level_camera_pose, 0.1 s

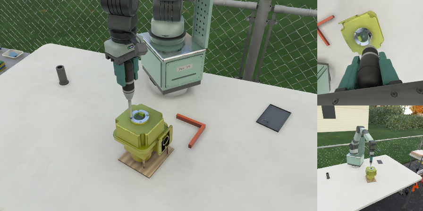R -91 450 657, 0 100 0, -71 0 -70, 35. Camera 810, 0 65 76, 100 0 0
R477613414500600500429500430035

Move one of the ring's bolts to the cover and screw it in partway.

R478612414500600500439500421000
